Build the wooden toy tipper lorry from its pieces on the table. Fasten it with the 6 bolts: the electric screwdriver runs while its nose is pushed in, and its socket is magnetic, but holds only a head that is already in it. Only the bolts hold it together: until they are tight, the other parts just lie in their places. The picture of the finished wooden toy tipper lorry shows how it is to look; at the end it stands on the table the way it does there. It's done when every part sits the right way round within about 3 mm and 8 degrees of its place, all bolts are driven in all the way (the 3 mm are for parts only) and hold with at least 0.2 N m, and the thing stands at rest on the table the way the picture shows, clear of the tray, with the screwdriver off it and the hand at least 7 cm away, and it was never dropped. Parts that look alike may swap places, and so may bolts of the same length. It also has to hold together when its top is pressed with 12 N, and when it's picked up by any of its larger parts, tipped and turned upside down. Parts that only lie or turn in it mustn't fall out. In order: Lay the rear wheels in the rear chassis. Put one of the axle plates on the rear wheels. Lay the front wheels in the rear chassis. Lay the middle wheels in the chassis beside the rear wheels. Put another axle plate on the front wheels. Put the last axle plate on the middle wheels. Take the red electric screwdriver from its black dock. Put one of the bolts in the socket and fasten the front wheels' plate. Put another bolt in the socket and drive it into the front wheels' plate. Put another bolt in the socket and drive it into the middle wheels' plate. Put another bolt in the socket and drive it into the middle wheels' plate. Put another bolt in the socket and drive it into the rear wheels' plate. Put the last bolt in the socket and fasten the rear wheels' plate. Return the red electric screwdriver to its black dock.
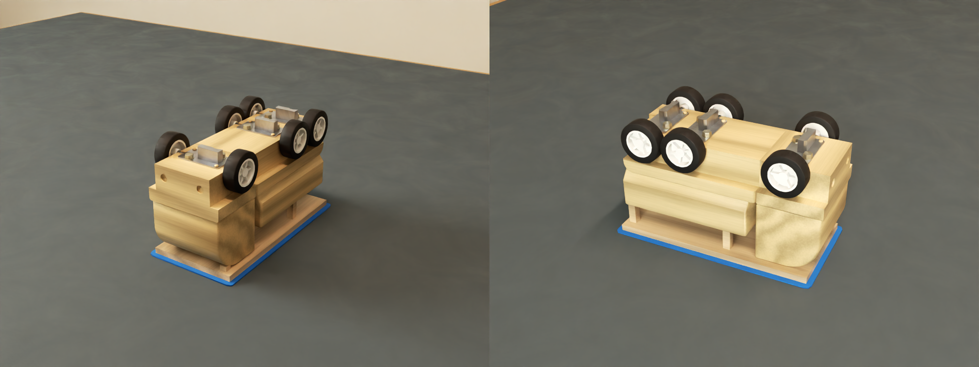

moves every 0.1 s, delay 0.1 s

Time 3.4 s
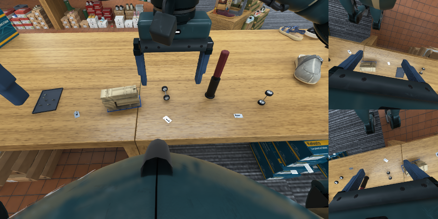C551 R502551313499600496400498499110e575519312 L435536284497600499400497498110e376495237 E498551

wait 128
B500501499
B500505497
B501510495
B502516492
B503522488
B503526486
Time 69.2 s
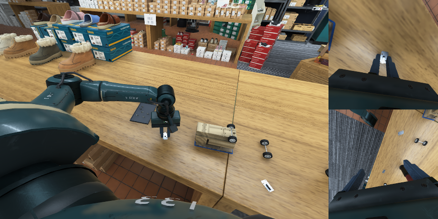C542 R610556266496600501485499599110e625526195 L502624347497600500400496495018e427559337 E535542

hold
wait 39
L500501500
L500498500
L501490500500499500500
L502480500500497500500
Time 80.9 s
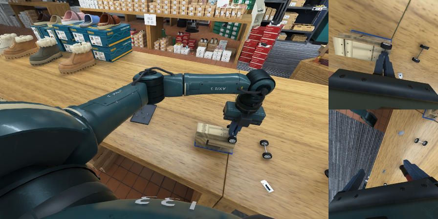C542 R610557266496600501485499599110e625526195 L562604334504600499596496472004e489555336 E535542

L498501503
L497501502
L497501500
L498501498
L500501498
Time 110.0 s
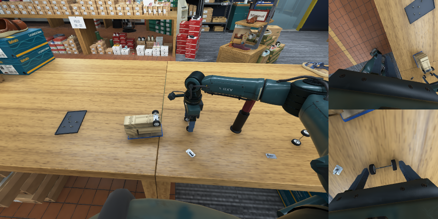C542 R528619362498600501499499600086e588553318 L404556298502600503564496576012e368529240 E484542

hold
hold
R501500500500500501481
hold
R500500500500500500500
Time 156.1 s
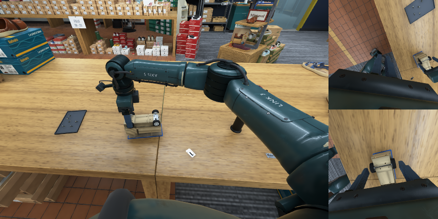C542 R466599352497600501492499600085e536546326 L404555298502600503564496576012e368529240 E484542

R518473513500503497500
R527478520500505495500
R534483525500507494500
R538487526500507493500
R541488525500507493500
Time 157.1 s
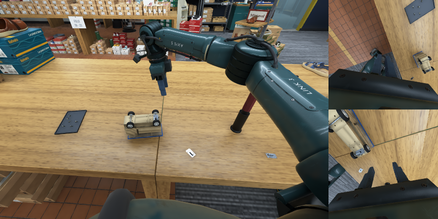C542 R503581375519598498516499599052e548534328 L404555298502600503564496576012e368529240 E484542

R548496519499510493500
R550497515499510493500
R550498510498510493500
R550498508498510493500
R550499507498510493500
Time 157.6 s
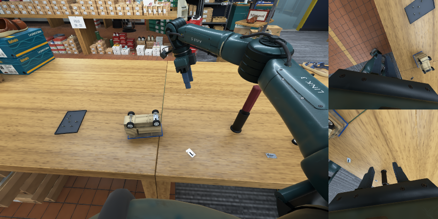C542 R531580383531595490534499594052e555533328 L404555298502600503564496576012e368529240 E484542

R549500504497510493500
R550501501497510493500
R550501498498510494500
R550501496497510494500
R550501494497511494500
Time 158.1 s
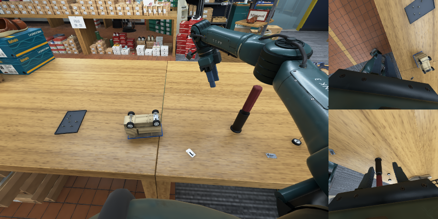C542 R559580384539590479551498586052e565533327 L404555298502600503564496576012e368529240 E484542

R549502491497511494500
R549503487496511495500e523499495
R548503485496511496500 Le500499500
R547505484497510496500e523498492
R545506482497510496500
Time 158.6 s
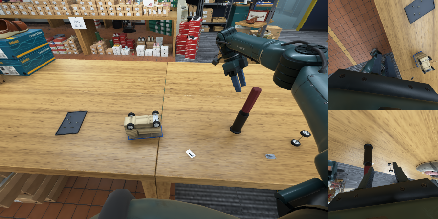C542 R586582378541584464568498573052e576535325 L404556298502600503564496576012e368528240 E484542

R543505479497510496500
R541508477496509497500e524500489
R540510476496509497500
R540511473496509497500
R540514471496509497500
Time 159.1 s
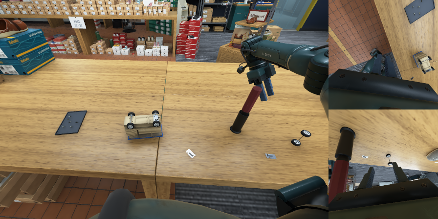C542 R610587365539578451580498560052e590535318 L404556298502600503564496576012e368529240 E484542

R539515471497509498500
R537516471497509498500
R534517471497508498500
R528516475498506498500
R522514480498504499500
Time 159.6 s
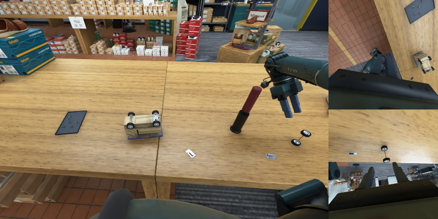C542 R630596349533573441589498546052e603540310 L404556298502600503564496576012e368529240 E484542

R513510486
R506507491
R502504496
hold
hold
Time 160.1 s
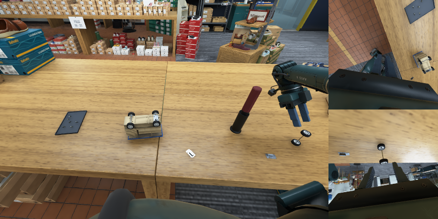C542 R635600343532572439590498544052e608541305 L404556298502600503564496576012e368529240 E484542

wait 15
R501502499
R501504498
R503506495
R505507493
R506510492
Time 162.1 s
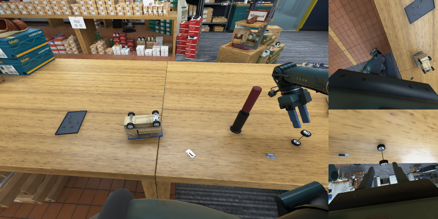C542 R636602342532572439590498544052e609542304 L404556298502600503564496576012e368529240 E484542

R505512491
R504510491
R503507493
R503505495
R501503497
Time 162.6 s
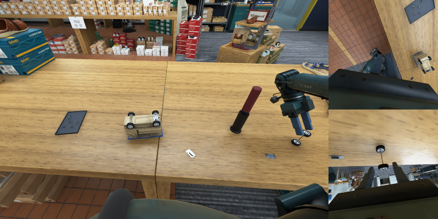C542 R638607337532572439590498544052e611543301 L404556298502600503564496576012e368529240 E484542

R500501499
hold
R500500500500500500472
hold
hold
hold
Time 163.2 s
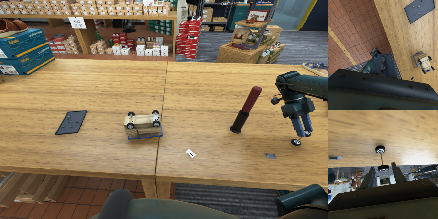C542 R639607337532572439590498544042e612543301 L404556298502600503564496576012e368529240 E484542

hold
hold
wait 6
R500499500501500500500
R500498500503500501500
R501498499507500503500
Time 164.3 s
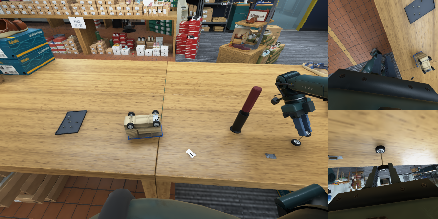C542 R639607337532573439590497544029e612543300 L404556298502600503564496576012e368529240 E484542

R501498499511500505500
R500499500516500508500
R499500501521500511500
R499502501524500512500
R499504501526500513500
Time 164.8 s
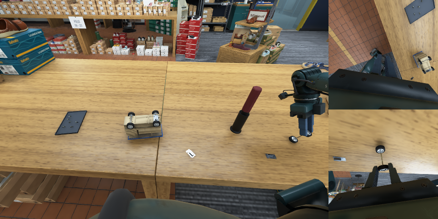C542 R639607336522589460590497543029e622541286 L404556298502600503564496576012e368529240 E484542

R500506501527500514500e517509448
R500507501528500514500
R499508501527500514500e508514449
R498512503526500514500
R498516504526500514500e500518459
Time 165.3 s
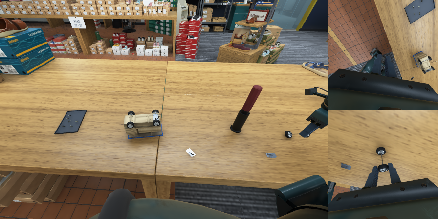C542 R639607336498599510591498542030e630544259 L404555298502600503564496576012e369529241 E484542

R498520503525500513500
R498522503524500512500e493526468
R498523504523499512500
R497521505521499511500
R497518504515500508500
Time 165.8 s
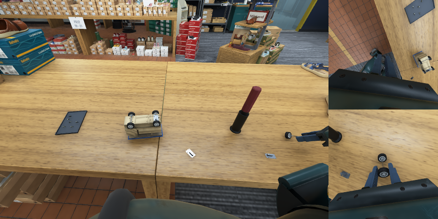C542 R639615336476580554591500541030e628558239 L404556299502600504564496576012e368529241 E484542

R499509502509500505500
hold
R501502499501500500517
hold
hold
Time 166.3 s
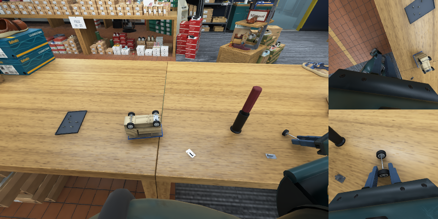C542 R638620336470568566591501541033e624566235 L404556298502600503564496576012e368529240 E484542

hold
hold
hold
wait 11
R501497499
R501494497
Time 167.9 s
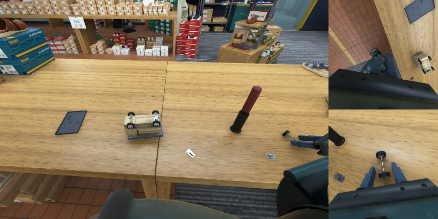C542 R639620336470568566591501541047e624566235 L404556298502600503564496576012e368529240 E484542

R502489494
R503483492
R504476492500499500500e500495491
R503472493499497498540
R501472496498493494540
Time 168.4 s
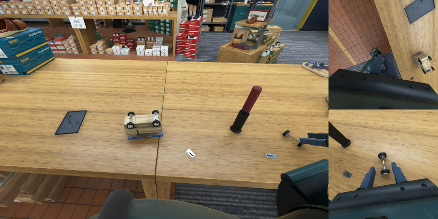C542 R640610333469569566591500542047e624563231 L404555298502600503564496576012e368529240 E484542

R499475499498487491540
R498482503497481487500
R497490505496478484500e507488520
R496494507495475483500
R496496508495473483500
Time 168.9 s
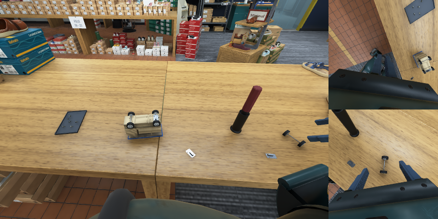C542 R639600334468579551571484569091e627556236 L404556298502600503564496576012e368529240 E484542

R496498508495472483500
R496498508494472483500
R497500508494472483500e502490527
R497501508494473484500
R497502508493472485500
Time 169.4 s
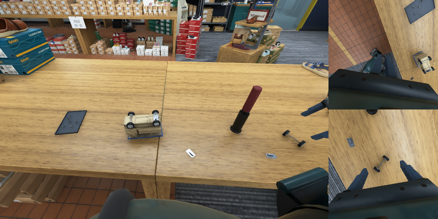C542 R637599339475593526518478596092e630548251 L404556298502600503564496576012e368529240 E484542

R497503508492472485500
R497506507492474487500
R497509506493477489500
R499513505494482491500
R500514504496487494500
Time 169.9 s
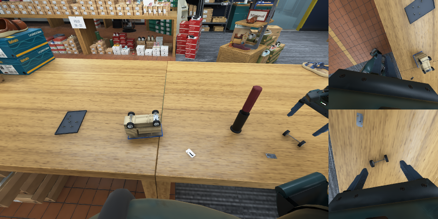C542 R634602344492600504466494594092e629543265 L404555298502600503564496576012e368529240 E484542

R500512502498494497500
R500508500
R500504499500500500500
R500501500
hold
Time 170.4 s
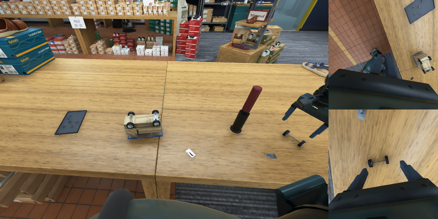C542 R634607344495600500458498591092e628542269 L404555298502600503564496576012e368529240 E484542

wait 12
R500501499500500500495
R501502496
R503506493500500499500
R503512492
R503516493
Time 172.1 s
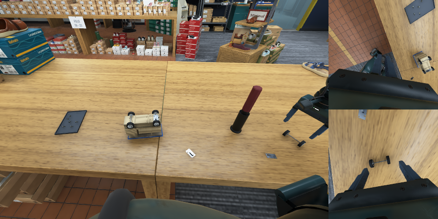C542 R635608343496600500458498591087e628542267 L404555298502600503564496576012e368529240 E484542

R502518495
R502519497
R500517499
R499513500
R500507500
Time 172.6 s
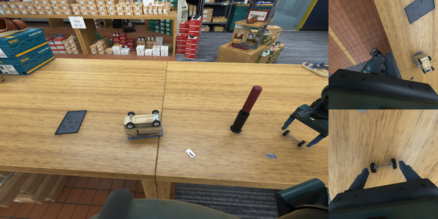C542 R635618340496600500458498591087e628542267 L404555298502600503564496576012e368529240 E484542

R500503500
hold
R500500500
R500500500500501500481
hold
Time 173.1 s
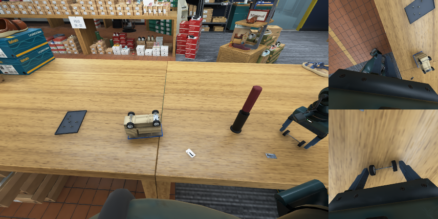C542 R635620340496600500458498591087e628542268 L404555298502600503564496576012e368529240 E484542

R500500500500500500500
hold
hold
hold
R500500500500500500496
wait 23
R500499500
R500496500
R500490499
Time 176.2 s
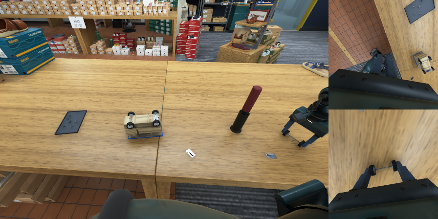C542 R635619340496600500459498591071e628542268 L404555298502600503564496576012e368529240 E484542

R498482498
R493476495e502505488
R485474490500501500500
R477474485
R470476480499502500500
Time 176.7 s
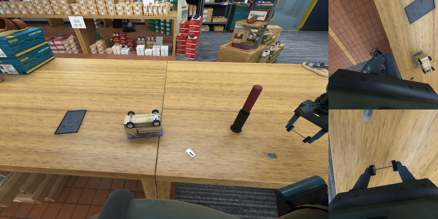C542 R632608338496600501459498591071e629543262 L404555298502600503564496576012e368529240 E484542

R464479477499503501500e501505480
R460481476
R458482477500502501500
R458484477499503500500e500504490
R457485479499503500500
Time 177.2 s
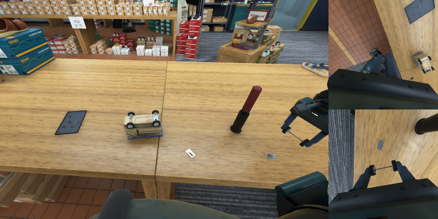C542 R612597326496600501463498593071e630545251 L404556298502600503564496576012e368529240 E484542

R456486481499502501500
R456488483499502501500
R454490485499503501500
R453491488500503501500e499498521
R452492490500503501500
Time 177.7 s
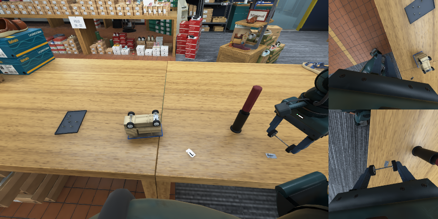C542 R588590316497600500468499595071e630545253 L404555298502600503564496576012e368529240 E484542

R451493494499503501500
R451493497499503501500
R450493500500503501500
R447493502500503500500e479481558
R445493505500503500500
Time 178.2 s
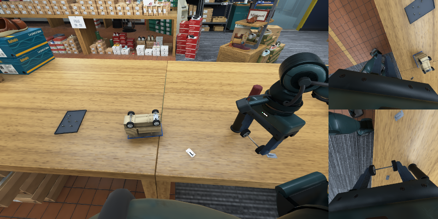C542 R562585313497600500474499596071e626540275 L404555298502600503564496576012e368529240 E484542

R448493508500503501500e467479556
R450495511500503501500 Le500502500
R451496516500504501500e459485545
R452497520500504501500
R454498521500503501500
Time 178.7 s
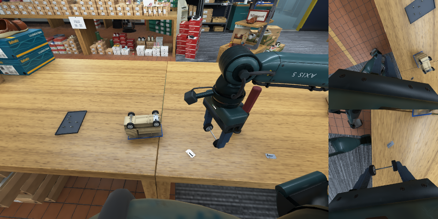C542 R533583318498600500480499598071e607531305 L404556298502600503564496576012e368529240 E484542

R456501522500503501500
R457502525
R458503527501502500500e458496520
R460506529501503500500
R461508532501503501500
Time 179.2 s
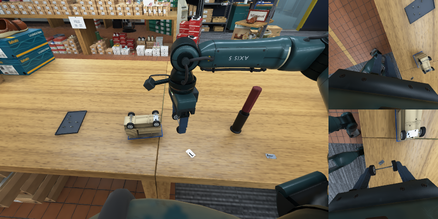C542 R509583331498600500485499599071e583527321 L404556298502600503564496576012e368529240 E484542

R463510534500503501500
R465512533
R468514531501502500500
R474516527501502500500
R482518520
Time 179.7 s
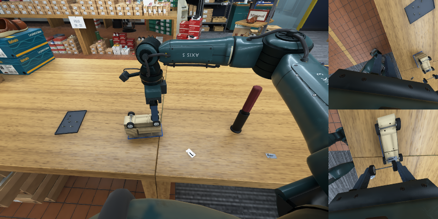C542 R488588348498600500490499600071e560530327 L404555298502600503564496576012e368529240 E484542

R490517512501501501500
R496513506
R499508502
R501504501
hold
